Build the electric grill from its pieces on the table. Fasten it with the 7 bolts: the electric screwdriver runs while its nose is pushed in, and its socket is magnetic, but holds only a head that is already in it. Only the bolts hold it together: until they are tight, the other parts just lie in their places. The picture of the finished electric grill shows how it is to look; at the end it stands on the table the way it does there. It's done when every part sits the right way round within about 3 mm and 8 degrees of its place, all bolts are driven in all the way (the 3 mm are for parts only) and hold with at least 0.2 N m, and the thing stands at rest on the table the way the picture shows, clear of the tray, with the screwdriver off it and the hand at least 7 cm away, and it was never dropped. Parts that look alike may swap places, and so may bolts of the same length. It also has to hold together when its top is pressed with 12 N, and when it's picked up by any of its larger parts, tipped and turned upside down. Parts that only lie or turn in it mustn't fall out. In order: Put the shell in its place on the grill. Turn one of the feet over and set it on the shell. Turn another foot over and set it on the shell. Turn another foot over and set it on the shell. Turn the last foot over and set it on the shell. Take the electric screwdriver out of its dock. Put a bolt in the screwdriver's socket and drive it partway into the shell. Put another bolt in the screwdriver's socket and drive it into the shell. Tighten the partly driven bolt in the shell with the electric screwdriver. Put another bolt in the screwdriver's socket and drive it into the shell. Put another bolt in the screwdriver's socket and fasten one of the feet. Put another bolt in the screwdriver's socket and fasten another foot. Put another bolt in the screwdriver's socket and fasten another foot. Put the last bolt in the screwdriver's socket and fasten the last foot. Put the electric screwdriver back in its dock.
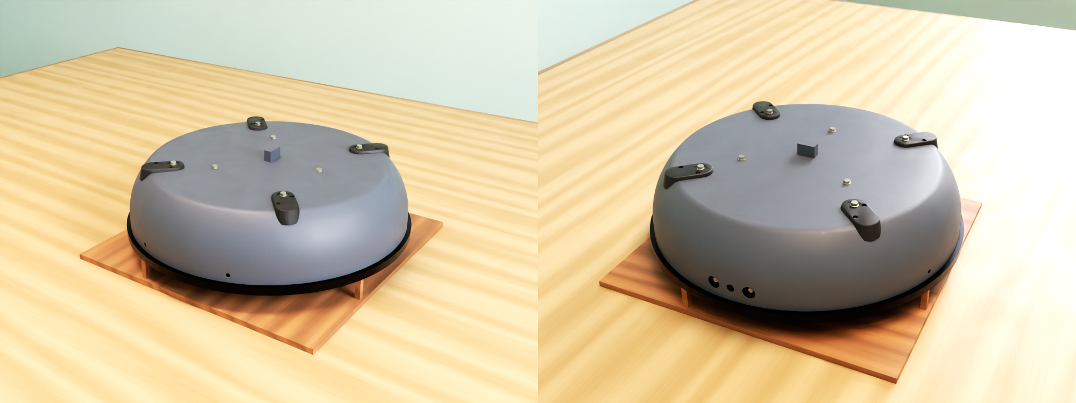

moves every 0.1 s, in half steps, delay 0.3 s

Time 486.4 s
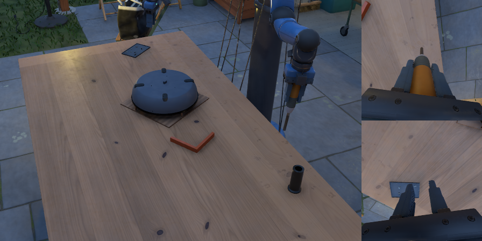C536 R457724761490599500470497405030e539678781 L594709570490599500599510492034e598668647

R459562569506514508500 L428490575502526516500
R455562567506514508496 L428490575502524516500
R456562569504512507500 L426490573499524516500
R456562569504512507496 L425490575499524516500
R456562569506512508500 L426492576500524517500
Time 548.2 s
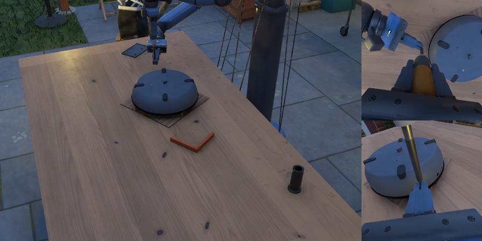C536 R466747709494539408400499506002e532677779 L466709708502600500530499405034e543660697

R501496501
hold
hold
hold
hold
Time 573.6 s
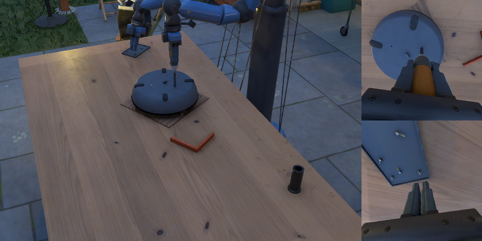C536 R432764775480594472583500444007e515674784 L491713652502600500524500403034e564671677

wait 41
R501506501 L501500501
R501516501500502500500 L501504501
R501522501 L500506500
R501522501 L500510500
R500518500 L500514500
R500512500 L501514499
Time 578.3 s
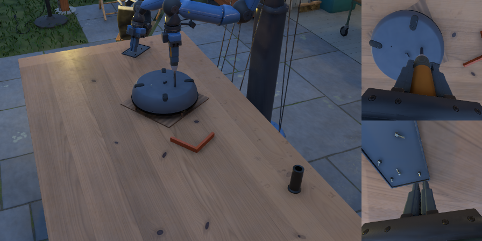C536 R432766775480594472582500443007e514674784 L491714652502600500524500403034e564671678

R499510499 L501514499
R499510499500500500493
R499508499
hold
hold
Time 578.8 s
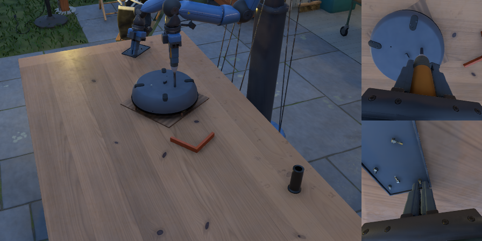C536 R432771775480594472582500443007e510673784 L491715652502600500524500403034e564671677

hold
hold
hold
hold
hold
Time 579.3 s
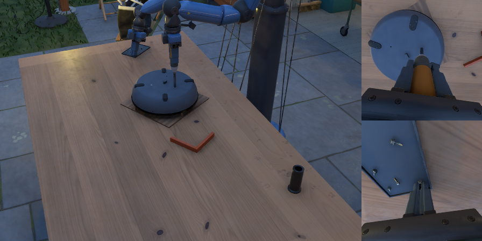C536 R432771775480594472582500443002e510673784 L491715652502600500524500403034e564671677

R499494499
R500482500
R501470496499504499500
R504464490496508496500
R511468474487522490500
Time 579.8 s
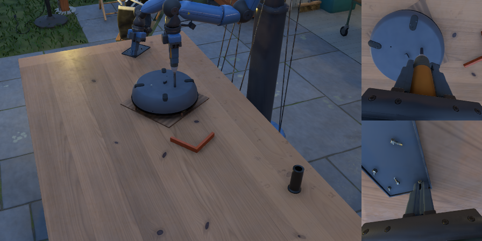C536 R432770775480594472582500443002e511673784 L491715652502600500524500403034e564671677

R520480456476542485500
R527488443470554479500
R529490442468556475500
R530488443468554472500
R532488441468552469500 L500508500
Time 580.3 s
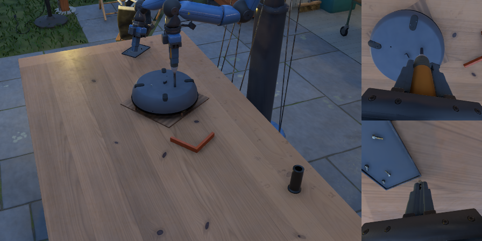C536 R436763768480591464565485426002e520676782 L491715652502600500524500403034e564671677

R532490441470550468500
R529490444471550467500
R529492444472550462500
R529492442471548461500
R530490443471546458500
